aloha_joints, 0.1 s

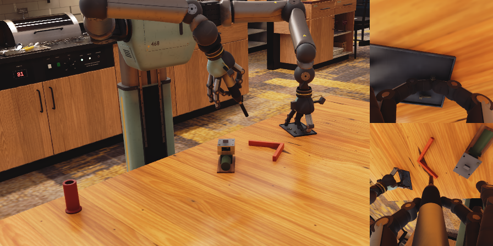R joints 111 27 -108 97 -49 32 -88, 526 24 260, -12 50 -86, -20 -86 -47, 24, tips 0 -22 144, 23 77 145, 0 20 146, -23 77 145. L joints 93 60 -120 99 -62 -3 -67, 483 389 6, 0 0 -100, 97 -25 0, 0, tips 0 10 128, 23 -98 133, 0 -5 130, -23 -98 133. Torso joints 701. Base. Camera 1766 -872 660, -82 47 -32, 51 86 -6
[1.626, 1.046, -2.102, 1.722, -1.086, -0.047, -1.162, 0.00, 0.000, 0.010, 0.128, 0.023, -0.098, 0.133, 0.000, -0.005, 0.130, -0.023, -0.098, 0.133, 1.941, 0.466, -1.882, 1.695, -0.863, 0.564, -1.536, 0.19, 0.000, -0.022, 0.144, 0.023, 0.077, 0.145, 0.000, 0.020, 0.146, -0.023, 0.077, 0.145, 0.701, 0.000, 0.000, 0.000]

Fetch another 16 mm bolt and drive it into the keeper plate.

[1.645, 1.058, -2.095, 1.739, -1.106, -0.044, -1.158, 0.00, 0.000, 0.007, 0.127, 0.023, -0.092, 0.138, 0.000, -0.001, 0.128, -0.023, -0.092, 0.138, 1.942, 0.467, -1.881, 1.697, -0.864, 0.565, -1.536, 0.07, 0.000, 0.006, 0.131, 0.023, 0.077, 0.145, 0.000, -0.020, 0.123, -0.023, 0.077, 0.145, 0.701, 0.000, 0.000, 0.000]
